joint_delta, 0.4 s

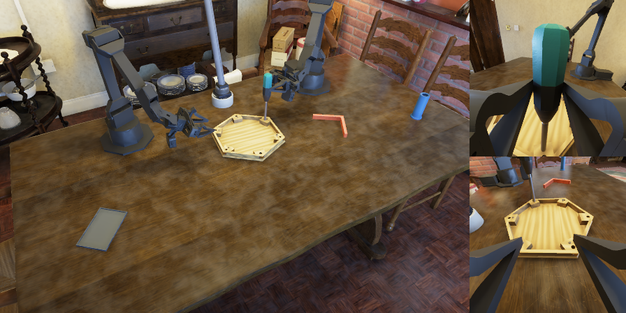R joints 24 -6 144 89 51 -130, 284 -198 874, 7 88 -48, 100 -7 1, 66. L joints 51 -1 143 145 53 21, 250 84 941, 19 -98 -6, -98 -19 0, 34. Camera 1238 -594 1619, -66 35 -66, 47 88 0

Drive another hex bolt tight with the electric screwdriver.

R500500500500500500499 L500500501502501499490
